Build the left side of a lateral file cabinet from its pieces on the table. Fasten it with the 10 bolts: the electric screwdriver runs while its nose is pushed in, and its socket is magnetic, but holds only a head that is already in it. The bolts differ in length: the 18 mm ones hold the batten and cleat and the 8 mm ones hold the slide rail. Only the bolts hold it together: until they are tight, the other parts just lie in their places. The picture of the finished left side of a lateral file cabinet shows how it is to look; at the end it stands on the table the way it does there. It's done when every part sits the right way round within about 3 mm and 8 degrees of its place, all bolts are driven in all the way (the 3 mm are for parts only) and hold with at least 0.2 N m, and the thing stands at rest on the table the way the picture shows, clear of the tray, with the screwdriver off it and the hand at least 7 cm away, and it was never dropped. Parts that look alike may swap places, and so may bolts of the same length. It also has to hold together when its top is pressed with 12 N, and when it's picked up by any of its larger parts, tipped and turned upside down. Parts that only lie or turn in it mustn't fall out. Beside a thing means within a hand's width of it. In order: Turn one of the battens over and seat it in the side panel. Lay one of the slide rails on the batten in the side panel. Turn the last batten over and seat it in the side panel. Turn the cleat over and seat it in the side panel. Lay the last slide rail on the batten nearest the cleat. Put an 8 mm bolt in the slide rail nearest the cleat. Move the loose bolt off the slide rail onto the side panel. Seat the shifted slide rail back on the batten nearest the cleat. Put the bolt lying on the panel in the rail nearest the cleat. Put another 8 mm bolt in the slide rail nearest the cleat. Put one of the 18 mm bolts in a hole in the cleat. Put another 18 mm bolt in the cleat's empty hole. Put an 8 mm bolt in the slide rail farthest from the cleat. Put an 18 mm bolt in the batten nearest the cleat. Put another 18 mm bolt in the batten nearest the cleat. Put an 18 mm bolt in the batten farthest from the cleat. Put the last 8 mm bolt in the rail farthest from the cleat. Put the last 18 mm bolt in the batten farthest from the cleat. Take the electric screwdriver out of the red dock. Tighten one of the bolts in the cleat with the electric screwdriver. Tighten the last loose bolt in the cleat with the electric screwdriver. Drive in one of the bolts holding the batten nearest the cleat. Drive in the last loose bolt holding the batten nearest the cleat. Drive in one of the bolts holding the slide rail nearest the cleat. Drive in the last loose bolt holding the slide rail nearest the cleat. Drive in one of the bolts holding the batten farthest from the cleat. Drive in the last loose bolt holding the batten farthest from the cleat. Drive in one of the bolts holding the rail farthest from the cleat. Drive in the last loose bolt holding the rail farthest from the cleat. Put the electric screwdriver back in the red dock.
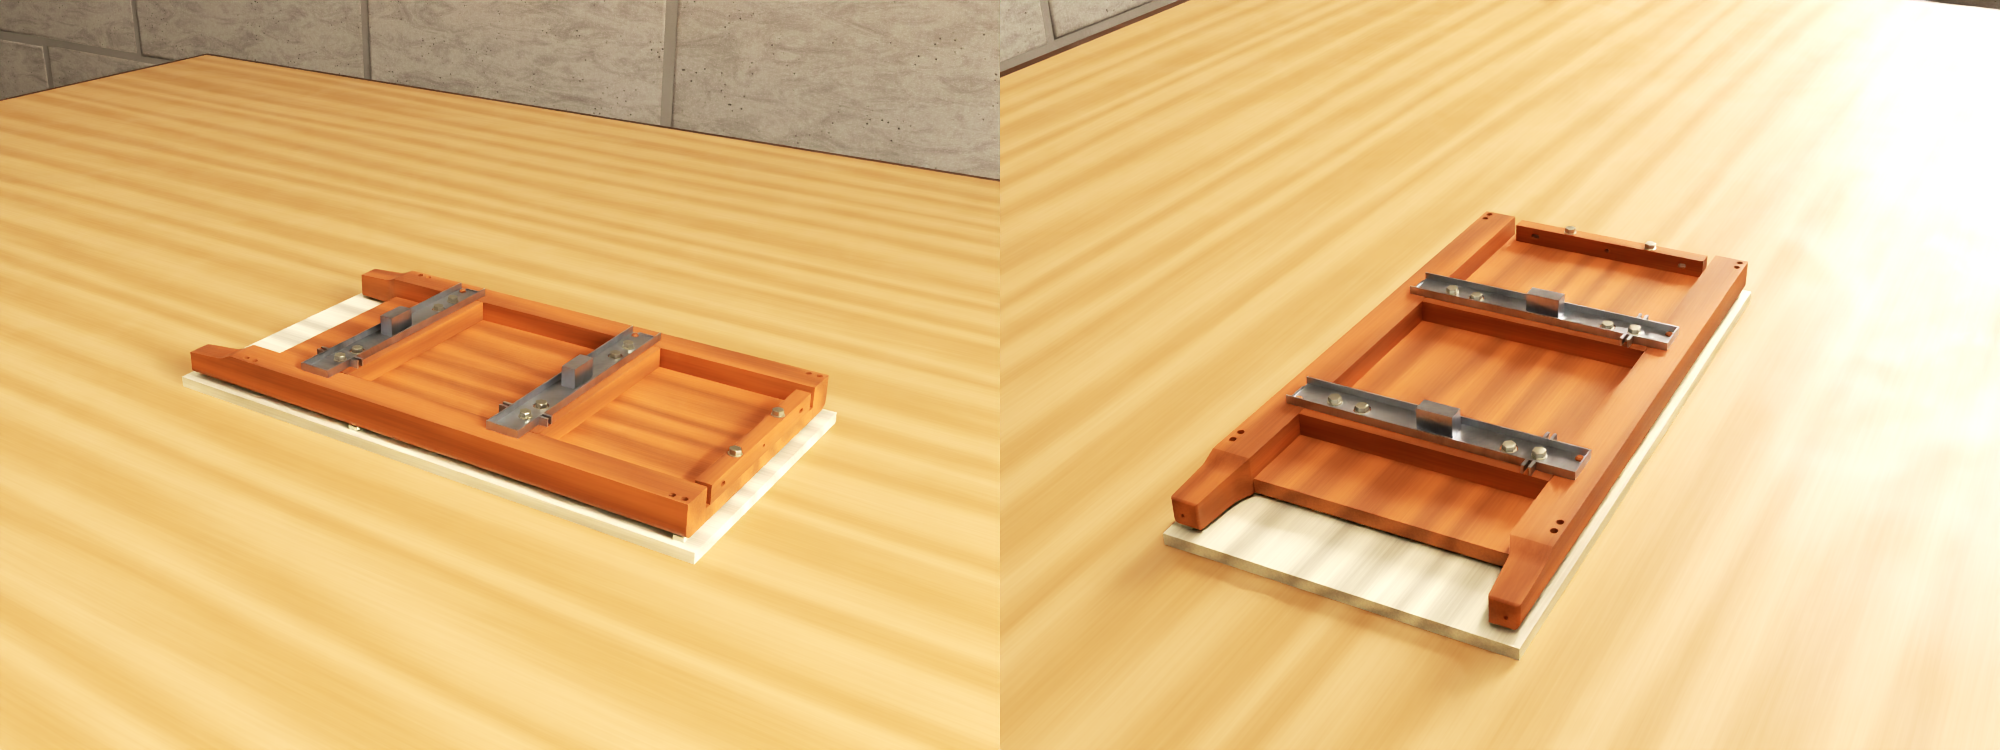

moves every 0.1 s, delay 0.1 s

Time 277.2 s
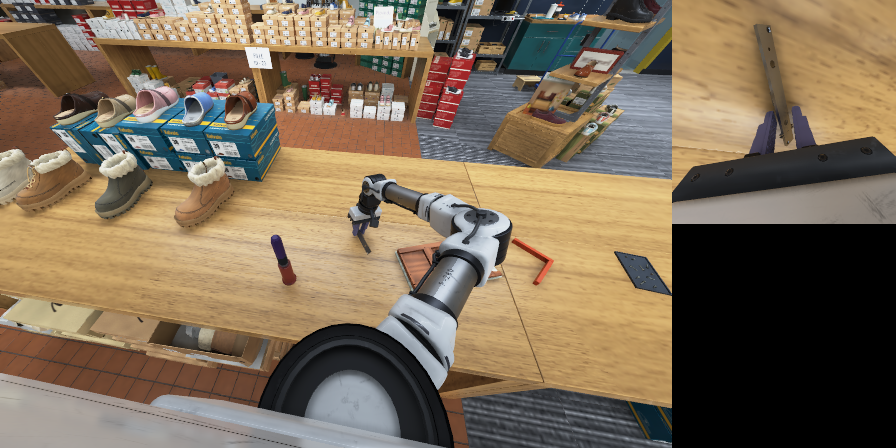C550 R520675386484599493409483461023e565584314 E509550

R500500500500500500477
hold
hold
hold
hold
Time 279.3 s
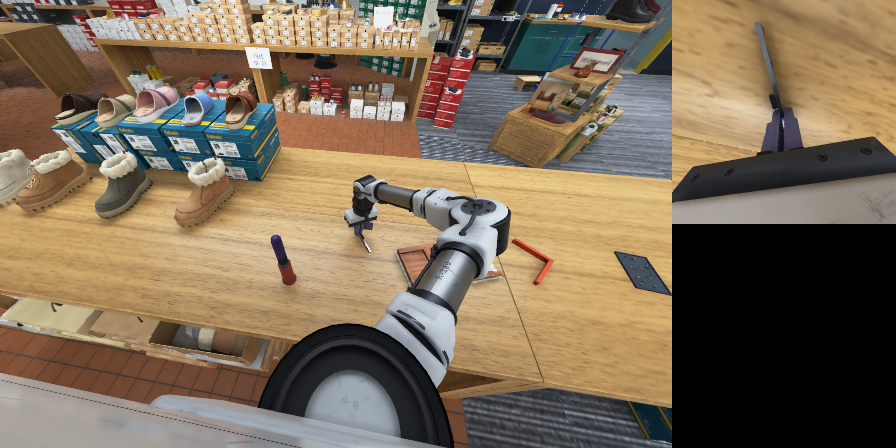C550 R520676386500600500408500461004e562578316 E509550

R500498500507500481500
R500499500506500481500
R500500500506500484500
R499500500505500487500
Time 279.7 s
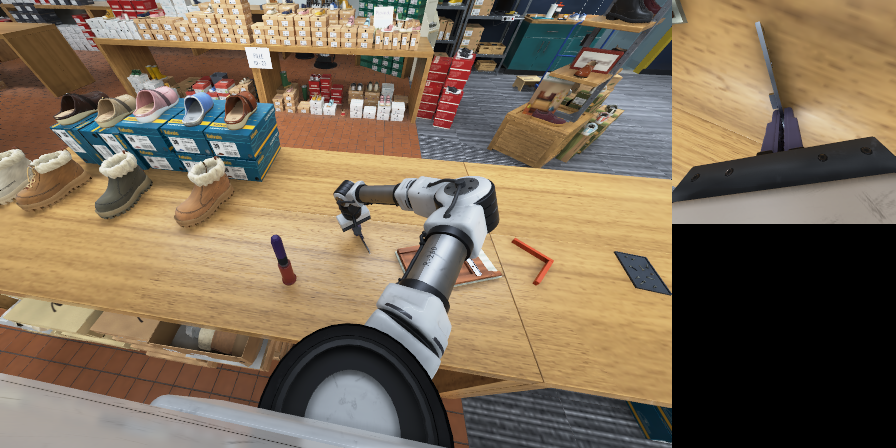C550 R520675386526596510412528462004e555571322 E509550

R500500500503500491500
R500500500502500494515
R500500500501500497506
hold
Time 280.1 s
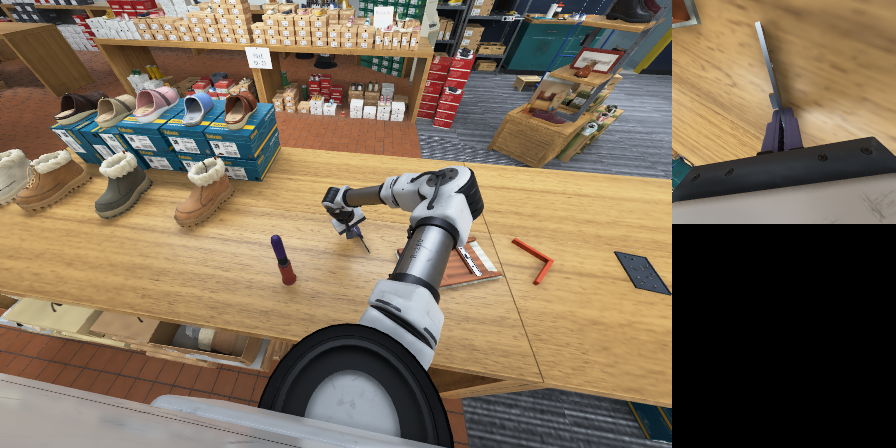C550 R520675386540591515417542464004e549569326 E509550

hold
R499501500500500501505
R499500500499500503500
R498500499498500505510
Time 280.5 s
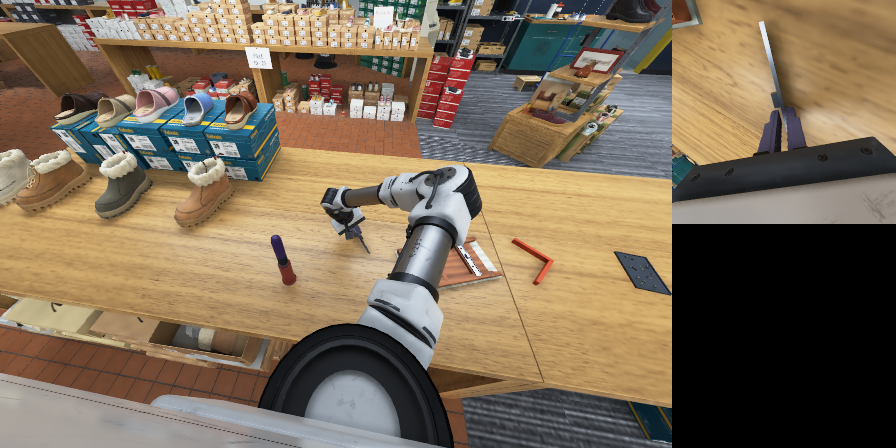C550 R520675386540590515417543465009e549569326 E509550

R497500499497500508500
R496502499495500512505
R498502499495500514500
R498503499495500514507
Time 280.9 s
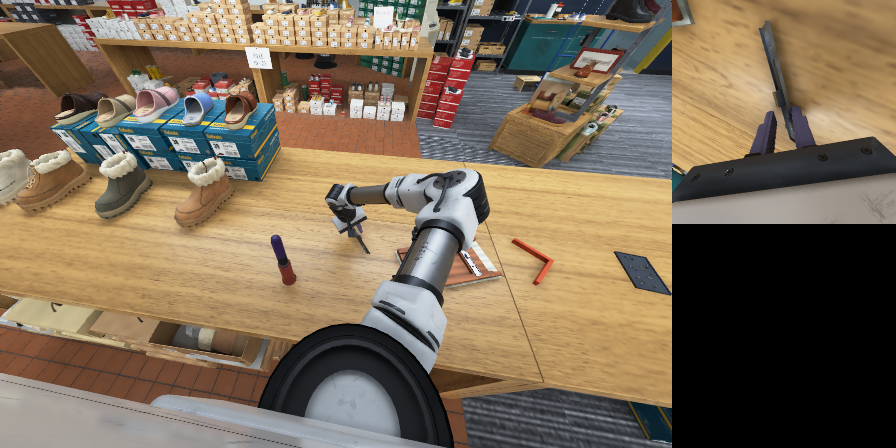C550 R519675386530595511413532463023e553570323 E509550

R498502499495500514500
R497503499495500514500
R499502500495500512500
R500502500496500510500
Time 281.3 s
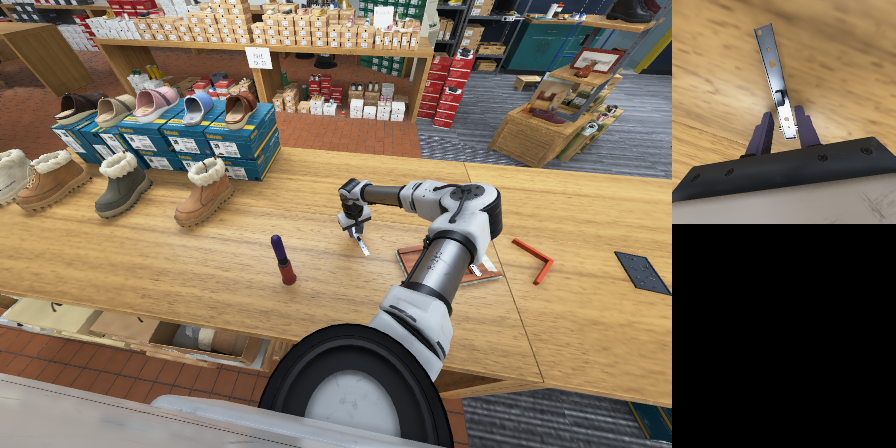C550 R518676385513599505409514462030e559575319 E509550

R499501500497500507500
R500501499499500503500
R500498498
R501496496
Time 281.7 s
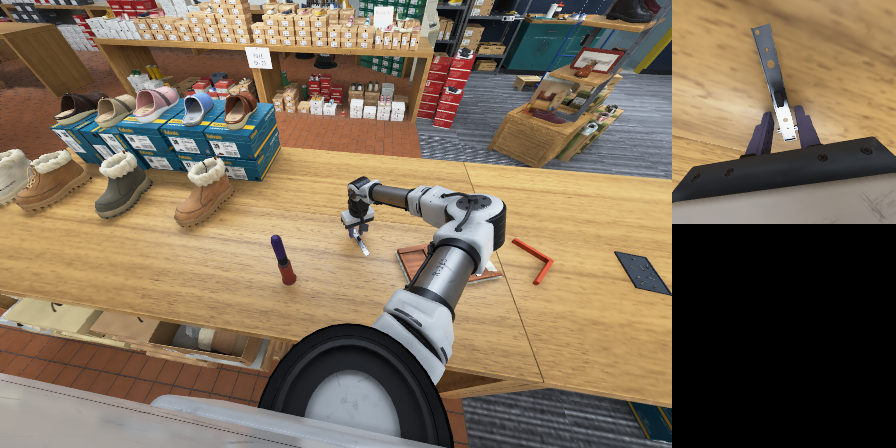C550 R518676385501600500408500461030e561578317 E509550

R504495493
R507496489
R508498487
R506501488
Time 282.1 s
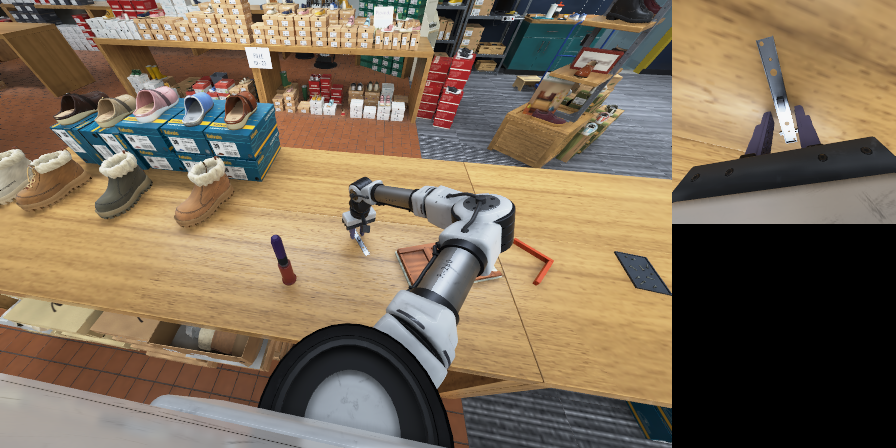C550 R519675382501600500408501461030e564576315 E509550

R503502492
hold
hold
hold
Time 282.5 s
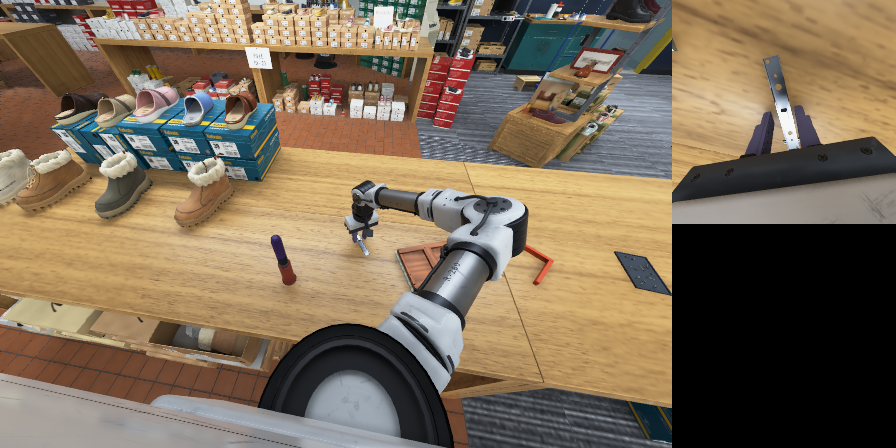C550 R521675379501600500408501461030e566575313 E509550

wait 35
R500500500500499500500
R500501500500498500500
R499501501500498500500
R499501501500498500500
hold
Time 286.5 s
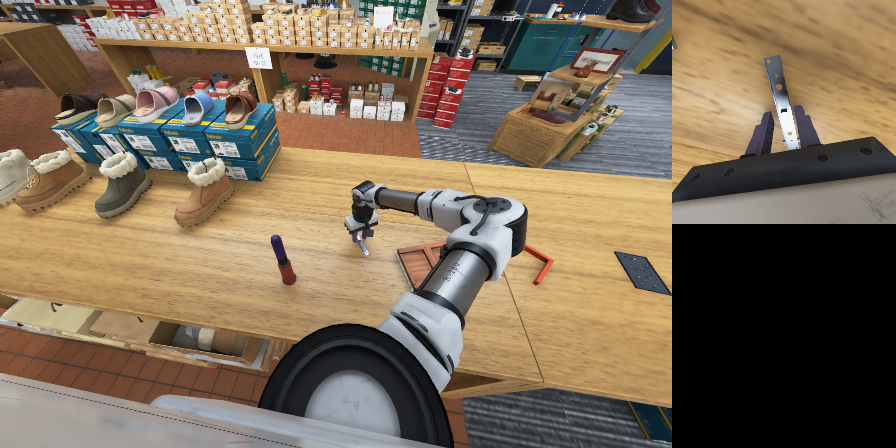C550 R521675379501600500409501459030e566575313 E509550

hold
R500500500500500500470
hold
hold
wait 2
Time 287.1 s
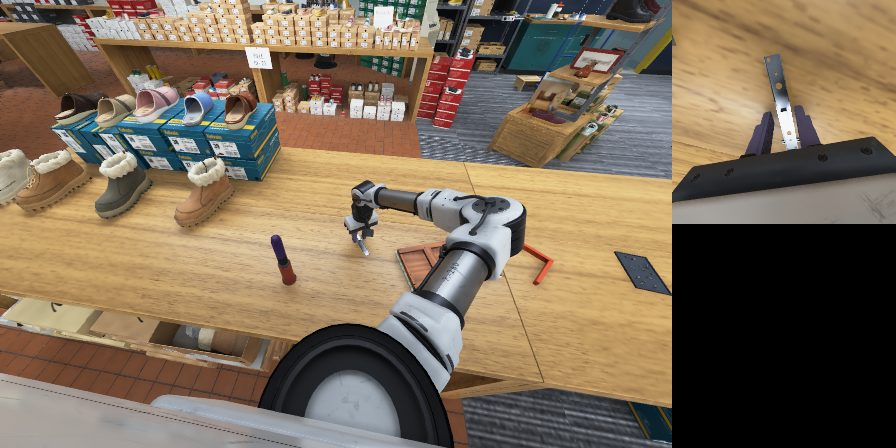C550 R520675379501600500409501458024e566575313 E509550

hold
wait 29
R500499500
R500496500
R501491499
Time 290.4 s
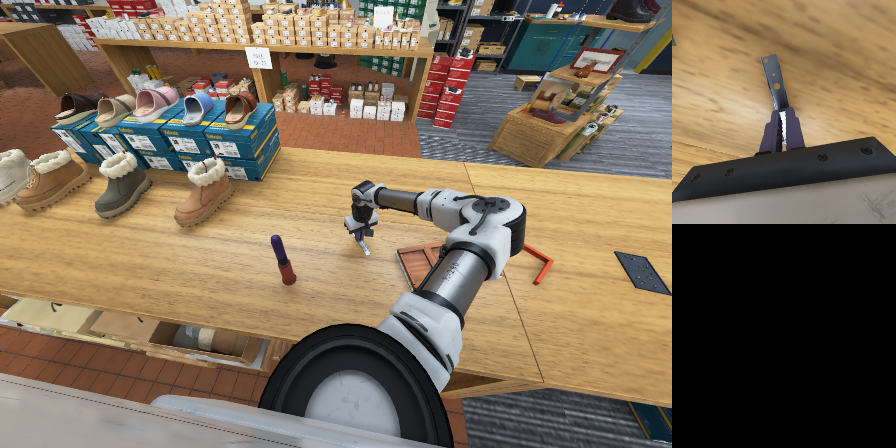C550 R520675379501600500409501458007e566575313 E509550

R507484496500501500500
R515477493500502500500
R527474489500503500500
R536476485500503500500
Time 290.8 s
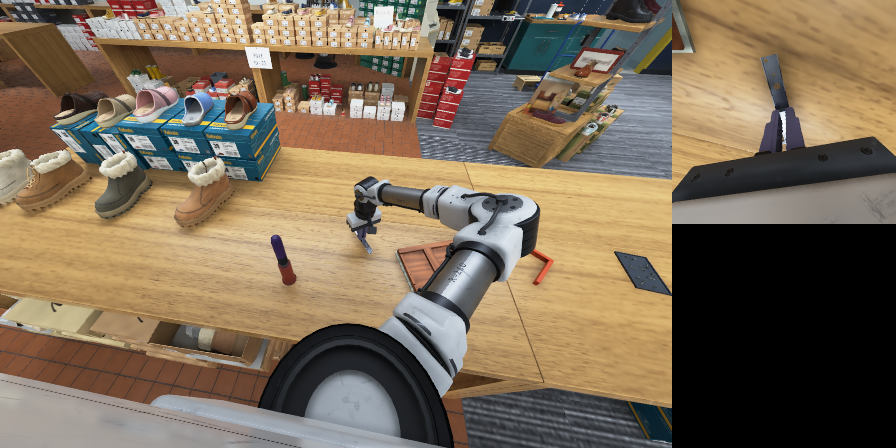C550 R523669378501600500409501459007e568571310 E509550

R544483481499504500500
R548489479499504500500
R550495477500504500500
R551498476500504500500
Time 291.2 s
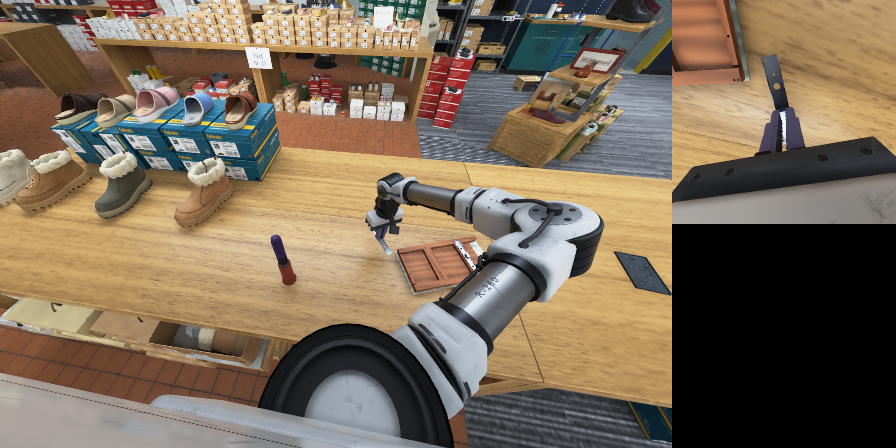C550 R538662372501600500407501464007e577565298 E509550

R551501476500505500500
R551502477500505500500
R551502477499505500500
R549502478499504500500
